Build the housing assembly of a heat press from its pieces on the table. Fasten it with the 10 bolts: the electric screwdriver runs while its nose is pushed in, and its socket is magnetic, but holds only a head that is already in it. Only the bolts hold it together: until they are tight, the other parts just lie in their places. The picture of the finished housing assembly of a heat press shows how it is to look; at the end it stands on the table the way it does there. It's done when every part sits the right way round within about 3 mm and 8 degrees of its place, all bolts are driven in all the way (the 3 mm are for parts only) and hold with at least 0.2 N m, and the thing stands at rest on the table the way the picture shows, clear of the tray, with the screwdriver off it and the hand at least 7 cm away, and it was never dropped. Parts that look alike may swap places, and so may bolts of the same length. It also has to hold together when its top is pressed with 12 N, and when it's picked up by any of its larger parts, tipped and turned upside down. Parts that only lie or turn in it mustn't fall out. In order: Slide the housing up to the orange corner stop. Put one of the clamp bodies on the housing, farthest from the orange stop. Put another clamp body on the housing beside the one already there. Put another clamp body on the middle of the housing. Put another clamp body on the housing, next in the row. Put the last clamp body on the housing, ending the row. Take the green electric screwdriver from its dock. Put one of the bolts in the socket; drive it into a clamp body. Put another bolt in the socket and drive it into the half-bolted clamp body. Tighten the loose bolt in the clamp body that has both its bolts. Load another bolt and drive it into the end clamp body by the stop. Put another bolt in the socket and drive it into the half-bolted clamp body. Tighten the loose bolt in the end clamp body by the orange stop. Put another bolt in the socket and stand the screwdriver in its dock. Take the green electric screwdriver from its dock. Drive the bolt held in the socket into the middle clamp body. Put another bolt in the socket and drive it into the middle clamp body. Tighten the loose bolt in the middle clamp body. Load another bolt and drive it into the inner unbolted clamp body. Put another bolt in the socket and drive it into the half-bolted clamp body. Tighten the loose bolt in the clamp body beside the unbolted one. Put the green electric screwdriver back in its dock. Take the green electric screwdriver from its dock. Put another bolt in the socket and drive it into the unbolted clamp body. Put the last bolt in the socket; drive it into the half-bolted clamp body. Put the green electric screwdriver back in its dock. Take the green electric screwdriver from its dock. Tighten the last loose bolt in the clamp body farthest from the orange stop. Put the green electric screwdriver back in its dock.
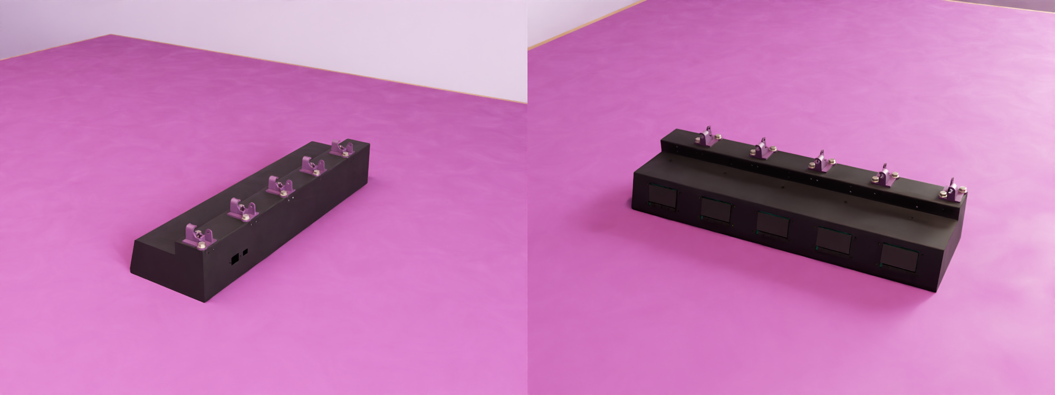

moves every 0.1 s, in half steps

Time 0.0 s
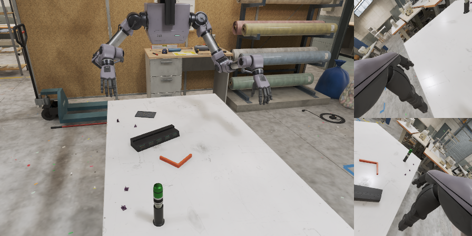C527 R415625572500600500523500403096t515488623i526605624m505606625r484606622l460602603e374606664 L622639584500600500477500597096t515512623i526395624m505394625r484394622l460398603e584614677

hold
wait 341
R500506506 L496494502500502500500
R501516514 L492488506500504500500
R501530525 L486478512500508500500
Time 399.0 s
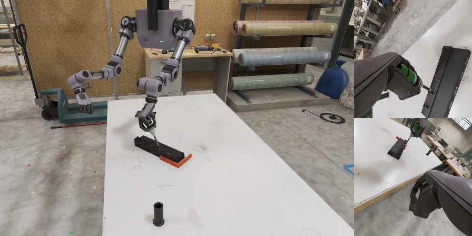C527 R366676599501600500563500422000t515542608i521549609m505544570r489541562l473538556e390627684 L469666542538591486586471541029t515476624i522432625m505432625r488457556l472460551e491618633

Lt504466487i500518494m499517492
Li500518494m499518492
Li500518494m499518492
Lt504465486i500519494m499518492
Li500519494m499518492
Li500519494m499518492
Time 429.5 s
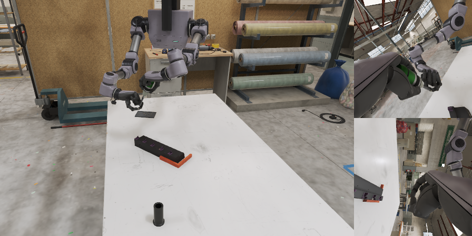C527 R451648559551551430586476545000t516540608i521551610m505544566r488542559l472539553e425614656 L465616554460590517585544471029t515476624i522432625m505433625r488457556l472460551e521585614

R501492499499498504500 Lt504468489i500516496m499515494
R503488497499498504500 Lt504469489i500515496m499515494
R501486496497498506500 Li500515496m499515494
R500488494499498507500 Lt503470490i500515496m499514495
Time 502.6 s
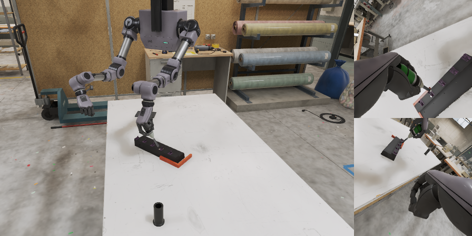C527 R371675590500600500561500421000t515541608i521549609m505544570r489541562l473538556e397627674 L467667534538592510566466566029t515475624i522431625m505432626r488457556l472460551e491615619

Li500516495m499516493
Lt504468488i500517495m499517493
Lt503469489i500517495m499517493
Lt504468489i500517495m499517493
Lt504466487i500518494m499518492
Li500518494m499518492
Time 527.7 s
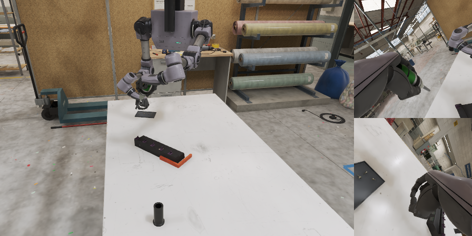C527 R447686638517594470598481496000t515540608i521551609m505544567r488541559l473539554e446640726 L462616544458589519582546466029t514476624i522432625m505432626r488457556l472460551e522587600

R498470409480492495500 Lt504468489i500515496m499515494
R497470414478492494500 Lt504470490i500514496m499515494
R495472412478492494500 Li500514496m499514494
R495474412480492495500 Lt504471491i500514496m499514495
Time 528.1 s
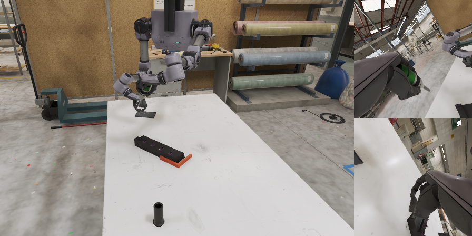C527 R446680619523587457597478506000t515540608i521551609m505544567r488541559l473539554e443641710 L462616544458589519582546466029t514476624i522432626m505432626r488457556l472460551e522587600

R498470412480490495500t502504498 Lt504472491i500513496m499513495
R500466414478490494500t502505498m500501499r500500499l500501499 Li500513496m499513495
R500466414478492494500t502506497i500495497m500501498r500501498 Lt503472491i500513496m499513495
R500466414480492495500m500501497l500501498 Lt503468489i500515496m499515494
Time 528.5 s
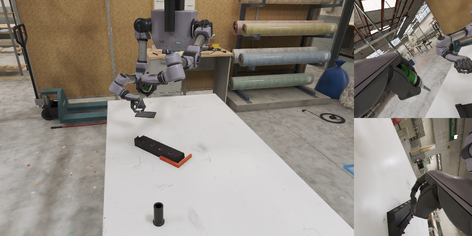C527 R446673600530579446595475516000t515540608i521551609m505545565r488542558l472540553e439640694 L462616544458589519582546466029t515476624i522432625m505432626r488457556l472460551e522587600

R497466414480492495500r500501498 Lt503466487i500516495m499516493
R494468414481492494500 Lt504465487i500516495m499516493
R491468411480492493500m500500499 Li500516495m499516493
R492468407478492494500r500500499l500501499 Li500516495m499516493
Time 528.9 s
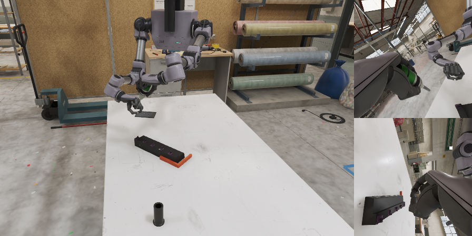C527 R446665580537568437593474526000t515540608i521551609m505545563r488543556l472540552e434635678 L462616544458589519582546466029t514476624i522432625m505432625r488457556l472460551e522587600

R495470407480494495500 Li500516495m499516493
R499470408480492495500 Lt504467488i500516496m499516494
R501470412480492495500 Li500515496m499515494
R501468418481494497500 Lt504468489i500515496m499515494
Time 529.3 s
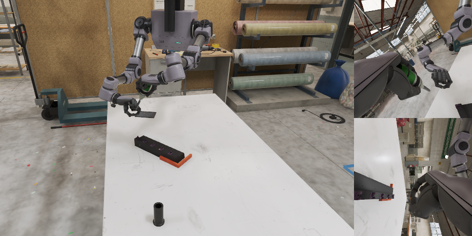C527 R446658560544557431590475536000t515541608i521551609m505545563r488543556l472541551e429624659 L462616544458589519582546466029t514476624i522432626m505432626r488457556l472460551e522587600

R503466430484494497500 Li500515496m499515494
R504468447489496498500 Li500515496m499515494
R508468467493498499500 Lt504470489i500514495m499514494
R513470482 Li500514496m499514495
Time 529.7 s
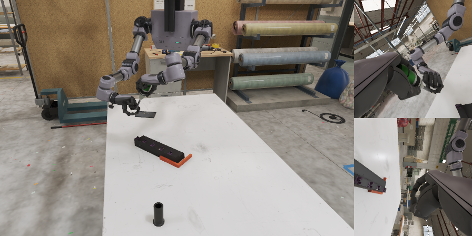C527 R447651550547551428588476541000t515541608i521551609m505545563r488543556l472541551e427612647 L462616544458589519582546466029t514476624i522432625m505432625r488457556l472460551e522587600

R511478494 Lt504470490i500514496m499514495
R507484498 Lt504467488i500515495m499516493
Lt504466487i500516495m499516493
Lt504466488i500516495m499516493
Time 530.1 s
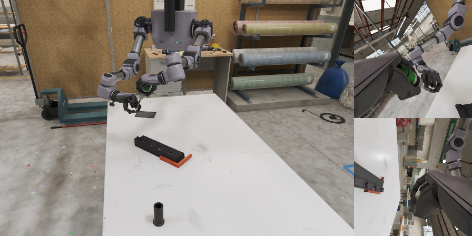C527 R449648549547551428588476540000t515541608i521551609m505545563r488543556l472541551e428613647 L462616544458589519582546466029t515476624i522432625m505432625r488457556l472460551e522587600

Lt504466487i500516495m499516493
Lt504465487i500517495m499517493
Lt504467488i500516496m499516494
Li500515496m499515494
Lt504468489i500515496m499515494
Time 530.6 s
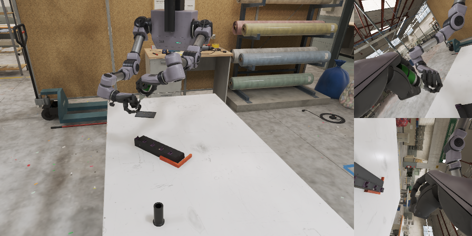C527 R449648549547551428588476540000t515541608i521551609m505545563r488543556l472541551e428613647 L462616544458589519582546466029t515476624i522432626m505432626r488457556l472460551e522587600

Lt504470490i500514496m499514494
Lt503471490i500514496m499514494
Lt503472491i500513496m499513495
Li500513496m499513495
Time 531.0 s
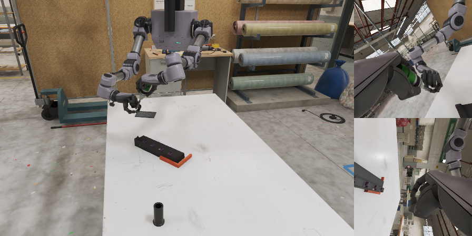C527 R449648549547551428588476540000t515541608i521551609m505545563r488543556l472541551e428613647 L462616544458589519582546466029t515476624i522432625m505432625r488457556l472460551e522587600

Lt503469490i500514496m499514495
Lt504468489i500515496m499515494
Lt504467488i500515495
Lt504469489i500515496m499515494
Lt503470490i500514496m499514494
Lt504468489i500515496m499515494
Lt504467488i500515495
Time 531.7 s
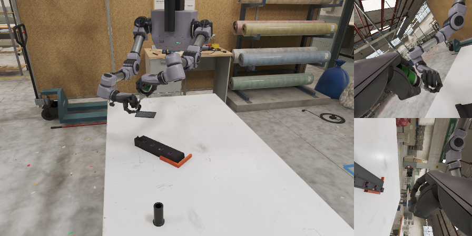C527 R449648549547551428588476540000t515541608i521551609m505545563r488543556l472541551e428613647 L462616544458589519582546466029t515476624i522432625m505432625r488457556l472460551e522587600

Li500515496m499515494
Li500515496m499515494
Li500515495
Li500515495
Li500515496m499515494
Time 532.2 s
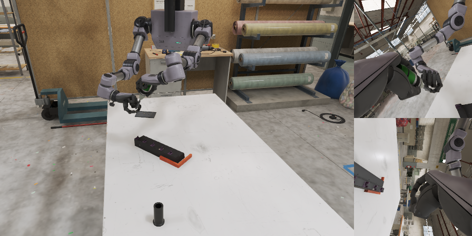C527 R449648549547551428588476540000t515541608i521551609m505545563r488543556l472541551e428613647 L462616544458589519582546466029t515476624i522432625m505432625r488457556l472460551e522587600

Li500516496m499516494
Lt504466487i500516495m499516493
Li500516495m499516493
Lt504468488i500515495m499516493
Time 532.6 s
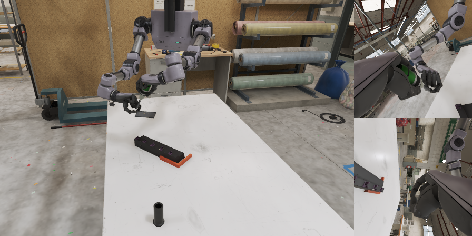C527 R449648549547551428588476540000t515541608i521551609m505545563r488543556l472541551e428613647 L462616544458589519582546466029t515476624i522432625m505432625r488457556l472460551e522587600

Lt504468489i500515496m499515494
Li500515496m499515494
Lt504467488i500516496m499516494
Lt503469489i500515496m499515494
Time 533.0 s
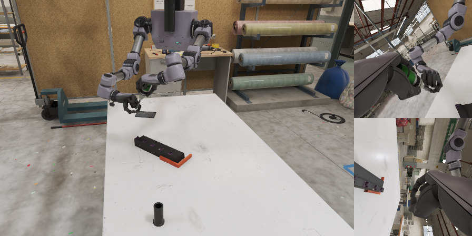C527 R449648549547551428588476540000t515541608i521551609m505545563r488543556l472541551e428613647 L462616544458589519582546466029t515476624i522432626m505432626r488457556l472460551e522587600

Lt503470490i500514496m499514494
Lt503472491i500513496m499513495
Lt503473492i500513496m499513495
Lt503474492i500512496m499513495
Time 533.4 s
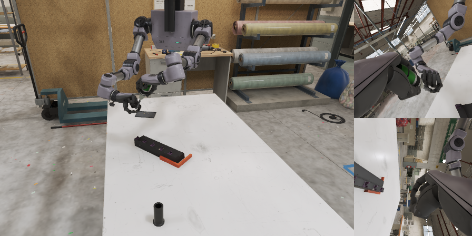C527 R449648549547551428588476540000t515541608i521551609m505545563r488543556l472541551e428613647 L462616544458589519582546466029t515476624i522432625m505432626r488457556l472460551e522587600

Li500512497m499512495
Lt503472491i500512497m499512495
Lt504466487i500516495m499516493
Lt504465487i500517495m499517493
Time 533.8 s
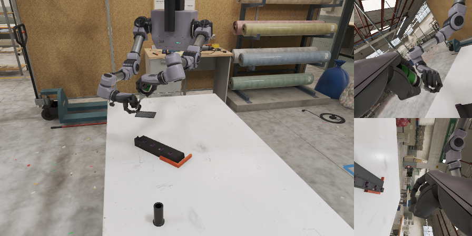C527 R449648549547551428588476540000t515541608i521551609m505545563r488543556l472541551e428613647 L462616544458589519582546466029t515476624i522432625m505432625r488457556l472460551e522587600

Lt504464486i500518495
Lt505463485i499518494m499518492
Li500518494
Lt505465487i500517495m499517493
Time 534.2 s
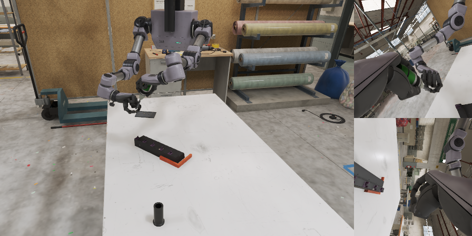C527 R449648549547551428588476540000t515541608i521551609m505545563r488543556l472541551e428613647 L462616544458589519582546466029t514476624i522432625m505432625r488457556l472460551e522587600

Lt504466487i500516495m499516493
Lt504468489i500515496m499515494
Lt504471490i500514496m499514494
Lt504472491i500513496m499513495
Lt503474492i500512497m499512495
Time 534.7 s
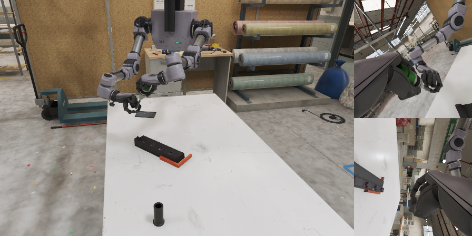C527 R449648549547551428588476540000t515541608i521551609m505545563r488543556l472541551e428613647 L462616544458589519582546466029t515476624i522432625m505432625r488457556l472460551e522587600

Li500512496m499512495
Li500512496m499512495
Lt503473491i500512496m499512495
Lt504465487i500516495m499516493
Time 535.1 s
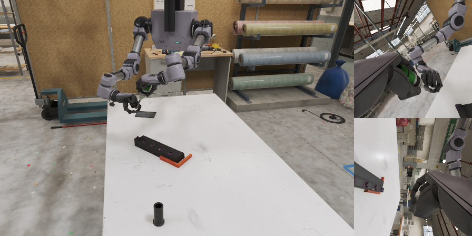C527 R449648549547551428588476540000t515541608i521551609m505545563r488543556l472541551e428613647 L462616544458589519582546466029t515476624i522432625m505433625r488457556l472460551e522587600

Lt504461484i499519494m499518492
Lt505459483i499520494m500519492
Lt505459482
Lt505460483i499519494
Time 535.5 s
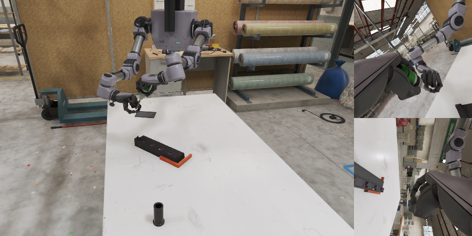C527 R449648549547551428588476540000t515541608i521551609m505545563r488543556l472541551e428613647 L462616544458589519582546466029t515476624i522432625m505433625r488457556l472460551e522587600

Lt504463485i499518494m499518492
Lt504467487i500516495m499516493
Lt504469489i500515496m499515494
Lt504471490i500514496m499514494
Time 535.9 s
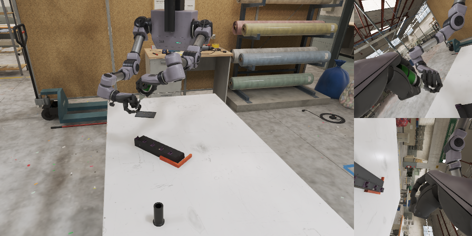C527 R449648549547551428588476540000t515541608i521551609m505545563r488543556l472541551e428613647 L462616544458589519582546466029t515476624i522432625m505432625r488457556l472460551e522587600

Lt503473491i500513496m499513495
Lt503474492i500512497m499513495
Li500512497m499512495
Lt503472491i500513497m499513495
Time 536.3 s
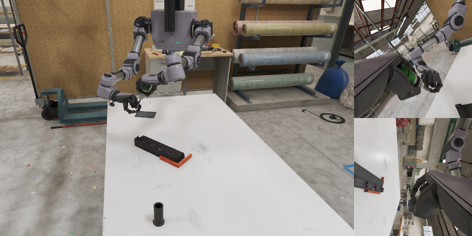C527 R449648549547551428588476540000t515541608i521551609m505545563r488543556l472541551e428613647 L462616544458589519582546466029t515476624i522432625m505432625r488457556l472460551e522587600

Lt503471490i500513496
Lt504467488i500516495m499516494
Lt504464487i500517495m499517493
Lt504463485i500518494m499518492
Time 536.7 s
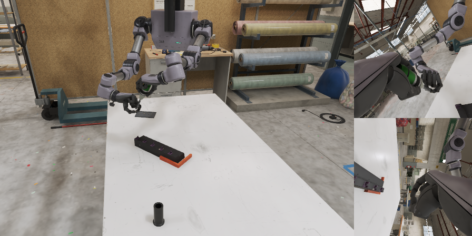C527 R449648549547551428588476540000t515541608i521551609m505545563r488543556l472541551e428613647 L462616544458589519582546466029t515476624i522432625m505433625r488457556l472460551e522587600

Li500518495
Lt504464486i500517495m499517493
R500498500 Lt505465487i500517495m499517493
R500494497499498501500 Lt505467488i500516495m499516493
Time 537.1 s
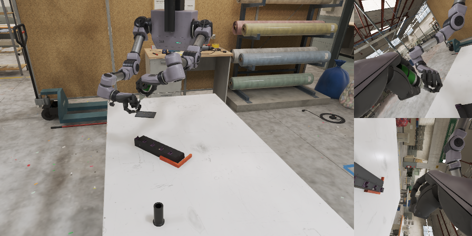C527 R449648549547551428588476540000t515541608i521551609m505545563r488543556l472541551e428613647 L462616544458589519582546466029t514476624i522432625m505432625r488457556l472460551e522587600

R500492497497498506500 Lt504469489i500515496m499515494
R498490496499498507500 Lt504471490i500514496m499514494
R499488499500498506500 Lt503472491i500513496m499513495
R497488497499498504500 Lt503473491i500512496m499513495
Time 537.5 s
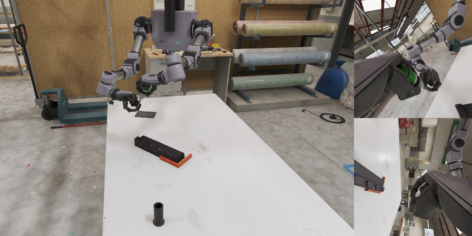C527 R448645549546552428589481542000t515541608i521551609m505545563r488543556l472541551e429612647 L462616544458589519582546466029t515476624i522432625m505432625r488457556l472460551e522587600

R500492497 Lt503473492i500512497m499513495
R503496500 Lt503472491i500513497m499513495
Lt504466488i500516496m499516494
R500498500 Li500516495m499516493
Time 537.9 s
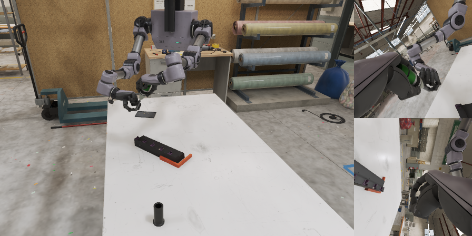C527 R449645549545552428589481542000t515541608i521551609m505545563r488543556l472541551e429612647 L462616544458589519582546466029t515476624i522432626m505432626r488457556l472460551e522587600

R501496499 Li500516495m499516493
R503496497 Lt504468488i500516495m499516493
Li500515496m499515494
R501498499 Lt504467488i500515495
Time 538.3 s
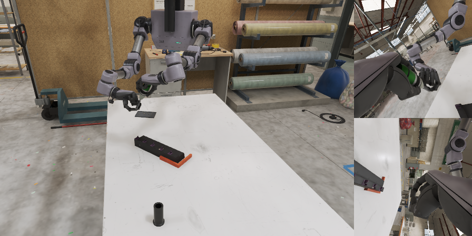C527 R449644549545552428589481542000t515541608i521551609m505545563r488543556l472541551e429612647 L462616544458589519582546466029t515476624i522432626m505432625r488457556l472460551e522587600

R500498500 Li500516495m499516494
Li500516495m499516493
Li500516495m499516493
Li500516496m499516494
Li500516496m499516494
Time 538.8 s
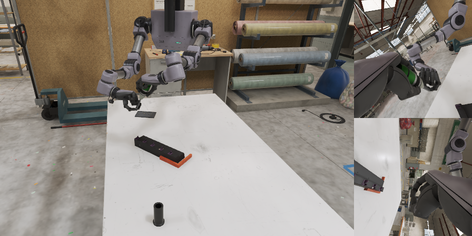C527 R449644549545552428589481542000t515541608i521551609m505545563r488543556l472541551e429612647 L462616544458589519582546466029t515476624i522432625m505433625r488457556l472460551e522587600

Li500516496m499516494
Lt504468489i500515495m499515494
Lt504469489i500515495m499515494
Lt503470490i500514496m499514494
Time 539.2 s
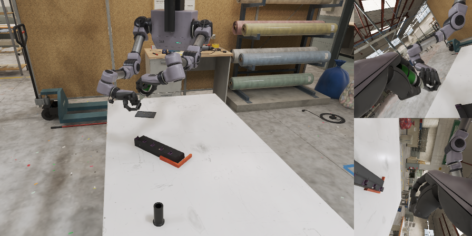C527 R449644549545552428589481542000t515541608i521551609m505545563r488543556l472541551e429612647 L462616544458589519582546466029t515476624i522432625m505432626r488457556l472460551e522587600

Lt504469489i500514496m499515494
Lt504467488i500515495
Li500516495m499516493
L501500499i500516495m499516493
Lt504466487i500516495m499516493
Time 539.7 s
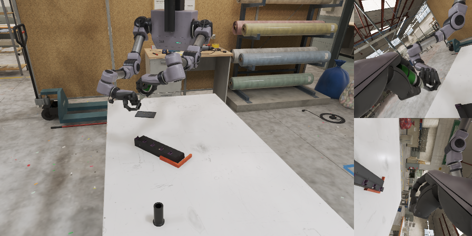C527 R449644549545552428589481542000t515541608i521551609m505545563r488543556l472541551e429612647 L462616544458589519582546466029t515476624i522432625m505433625r488457556l472460551e522587600

L501500501501498499500t504465487i500516495m499516493
L500500503501496499500i500517495m499517493
L497500503503496500500t504464486i500517495m499517493
L496498502503494500500t504466487i500516495m499516493
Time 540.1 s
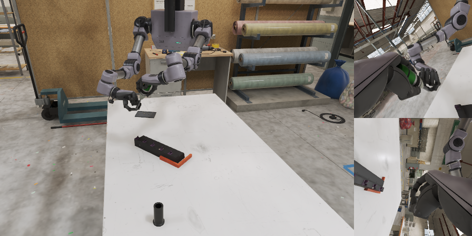C527 R449644549545552428589481542000t515540608i521551609m505545563r488543556l472541551e429612647 L462616545458588519583546469029t515476624i522432625m505433625r488457556l472460551e523589601

L496498499503494500500t504467488i500515496m499515494
L497498497504492498500t504468489i500515496m499515494
L498498496504492498500i500515496m499515494
L500500497504492498500t504469489i500514496m499515494
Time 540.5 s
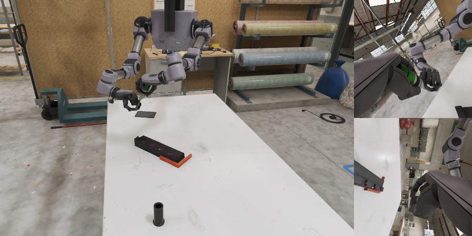C527 R449644549545552428589481542000t515540608i521551609m505545563r488543556l472541551e429612647 L461616544458588519585546475029t515476624i522432625m505433625r488457556l472460551e523591602

L500502500504490498500t504470490i500514496m499514495
L500502503506486497500i500514496m499514494
L500500503508482497500t503471490i500514496m499514494
L499500501511478497500i500514496m499514494
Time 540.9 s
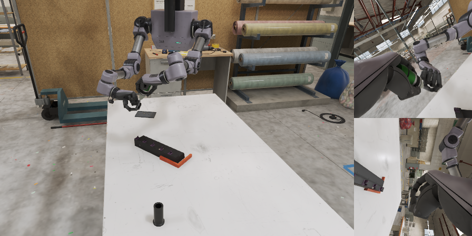C527 R449644549546552428589481542000t515540608i521551609m505545563r488543556l472541551e429612647 L462616544457588519588545487029t515476624i522432625m505433625r488457556l472460551e524597605

L497500500512474495500i500513496m499514495
L497500500514472494500t504467488i500515495m499515494
L500500500514470494500t504465487i500516495m499516493
L501500499514468494500i500517495m499517493
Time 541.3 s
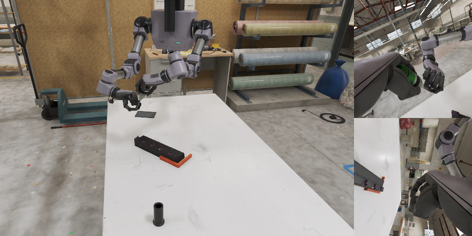C527 R449644549546552428589481542000t516540608i521551609m505545563r488543556l472541551e429612647 L461616544457588519590541511029t514476624i522432625m505433625r488457556l472460551e524604609

Rt502504498i500497498r500500501l500499501 L501502499515466495500t504464486i500517495m499517493
Rm500500502r500500502 L500500500515468495500i500517495m499517493
Rr500499502l500499502 L499500499517468493500i500517495m499517493
Rm500499503r500499502 L499500499515468492500i500516495m499517493
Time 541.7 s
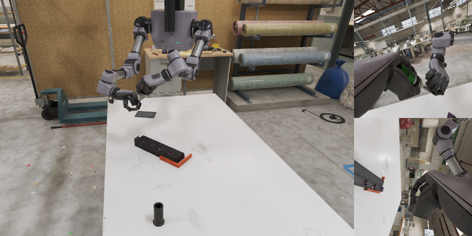C527 R449644549546552428589481542000t516540608i521552609m505545565r488542558l472540552e429612647 L461616544457588519586534538029t514476624i522432625m505432625r488457556l472460551e522610615

L500500500515468492500t505466487i500516495m499516493
L499498501514468494500t505467488i500516496m499516494
Rt501504498 L500498500514470494500i500515496m499516494
L500498500514472494500t505468489i500515496m499515494
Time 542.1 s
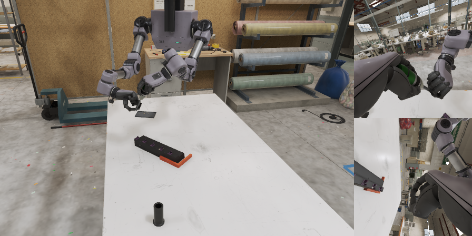C527 R449644549546552428589481542000t516540608i521552609m505544566r488542559l472540553e429612647 L462616544456588519576525561029t514476624i522432625m505432626r488457556l472460551e518613620

L499498499512474495500t504469490i500514496m499515494
R499502499 L499498499510480495500t504471490i500514496m499514494
Rt501505497i500496498m500500499 L500498500i500513496m499514494
Rt501506497i500495497m500501498r500501499l500500499 Lt504472491i500513496m499513495
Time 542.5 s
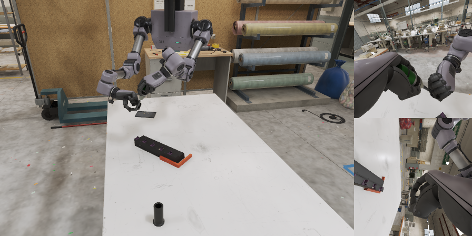C527 R449644549546552428589481542000t516540608i521552609m505544566r488542559l472540553e429612646 L461616544456588519568519570029t515476624i522432625m505432625r488457556l472460551e515614622

Rr500501498 Lt504469489i500514496m499514494
R500500500m500501498 L500496500500500500500t504467488i500516496m499516494
Rl500501499 Lt504466487i500516495m499516493
Rr500500499 Li500516495m499516493
Rm500500499 Lt504469489i500515496m499515494
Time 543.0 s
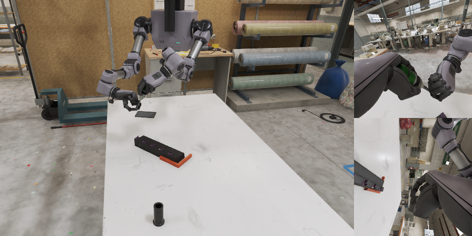C527 R449644549545552428589481542000t516541608i521552609m505545563r488543556l472540551e429612647 L461616544456588518568519570029t515476624i522432625m505432625r488457556l472460551e515614623

Li500514496m499515494
L501494499t504470490i500514496m499514494
L501492499i500514496m499514494
L501492499i500514496m499514494
Li500514496m499514494
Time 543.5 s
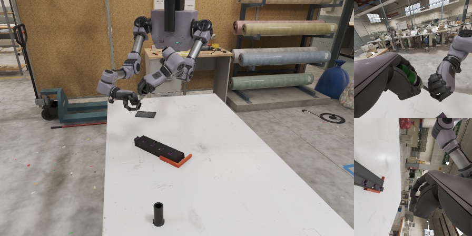C527 R449644549545552428589481542000t515541608i521552609m505545563r488543556l472540551e429612647 L461616544456588519568519570029t515476624i522432625m505432625r488457556l472460551e515614622

L501494499t504471490i500514496m499514494
Rt501504498i500495497 Lt504468489i500515496m499515494
L501498499t504467488i500515495m499516494
Li500516496m499516494
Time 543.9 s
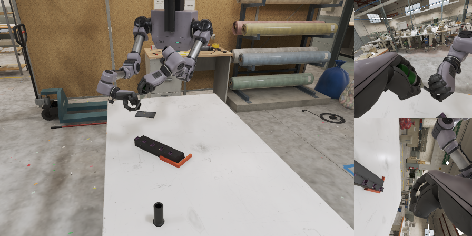C527 R449644549545552428589481542000t515541608i521551609m505545563r488543556l472540551e429612647 L462615544456588519568519570029t515476624i522432625m505432625r488457556l472460551e515613622

Li500516495m499516493
Li500515495m499516493
Li500515495m499516493
Li500515495
